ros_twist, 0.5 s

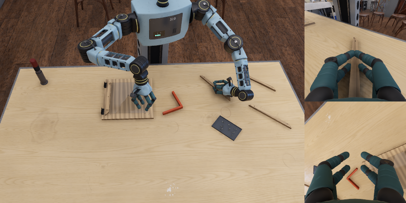R 541 -255 1019, 30 0 -95, -68 -70 -22, 25, tips 19 -21 131, 19 21 131, -19 21 131, -19 -21 131. L 369 272 789, -84 -33 -42, -37 93 0, 0, tips 19 3 131, 19 -7 131, -19 -16 131, -19 15 130. Base. Camera 1198 -435 1995, -56 19 -81, 31 95 1

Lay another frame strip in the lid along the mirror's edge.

right_twist: {linear: {x: -0.010, y: 0.026, z: 0.011}, angular: {x: 0.12, y: 0.15, z: -0.04}}
right_gripper: {position: 0.026}
right_thumb: {thumb_x: 0.000, thumb_y: -0.002, thumb_z: 0.000}
right_index: {index_x: 0.000, index_y: 0.002, index_z: 0.000}
right_middle: {middle_x: 0.000, middle_y: 0.004, middle_z: 0.000}
right_ring: {ring_x: 0.000, ring_y: -0.002, ring_z: 0.000}
left_twist: {linear: {x: 0.008, y: -0.031, z: 0.132}, angular: {x: -0.09, y: -0.26, z: -0.07}}
left_gripper: {position: 0.000}
left_thumb: {thumb_x: 0.000, thumb_y: 0.000, thumb_z: 0.000}
left_index: {index_x: 0.000, index_y: 0.000, index_z: 0.000}
left_middle: {middle_x: 0.000, middle_y: 0.000, middle_z: 0.000}
left_ring: {ring_x: 0.000, ring_y: 0.000, ring_z: 0.000}
cmd_vel: {linear: {x: 0.000, y: 0.000}, angular: {z: 0.000}}
